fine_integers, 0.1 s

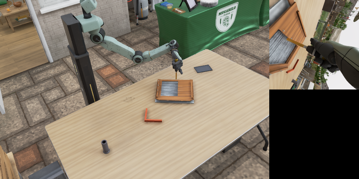R 489 -523 196, -88 -32 -35, 36 -93 -6, 0, tips 80 114 94, 28 39 86, 7 37 70, -15 36 61. Base. Camera -449 -1860 1331, 31 71 -63, 88 -47 -10
48879,-52265,19635,24122,5052,-16850,0,8022,11420,9444,2773,3877,8614,661,3680,7032,-1512,3576,6141,0,0,0

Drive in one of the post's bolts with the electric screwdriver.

45798,-49776,20428,24155,5000,-16869,55,7927,11405,9544,2815,3888,8266,624,3936,6950,-1540,3865,5923,2,0,0
